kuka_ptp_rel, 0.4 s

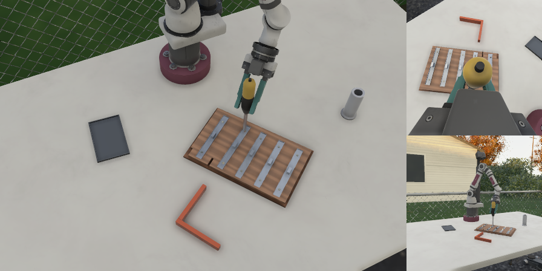R joints -32 18 131 -73 52 121, 337 38 148, 37 -49 -79, -80 -60 0, 32. Camera 942 -367 1071, -51 23 -83, 42 91 0

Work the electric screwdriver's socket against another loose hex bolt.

PTP_REL {A1 -0.10, A2 -0.78, A3 0.25, A4 -0.11, A5 0.09, A6 -0.63}
GRIP(0.0)
